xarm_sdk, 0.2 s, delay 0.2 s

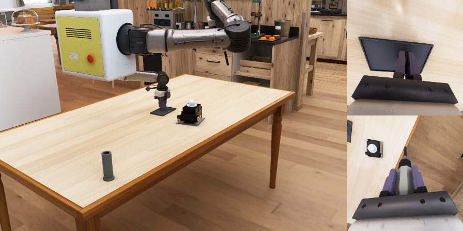R 506 -330 489, 42 0 -91, 52 -82 24, 30. L 574 108 31, 1 5 -100, 100 0 1, 6. Base. Camera -1072 -1215 733, 75 57 -34, 59 -80 -3
right.set_servo_cartesian([506.2, -330.4, 489.0, 165.0, -20.3, 37.7])
right.set_gripper_position(276)
left.set_servo_cartesian([573.9, 107.6, 30.9, 179.6, -2.7, 90.0])
left.set_gripper_position(56)
base.move(0.0, 0.0, 0.0)

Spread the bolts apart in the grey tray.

right.set_servo_cartesian([506.3, -330.6, 490.0, 164.9, -20.4, 37.7])
right.set_gripper_position(0)
left.set_servo_cartesian([534.4, 113.4, 28.8, 179.7, -2.6, 90.0])
left.set_gripper_position(63)
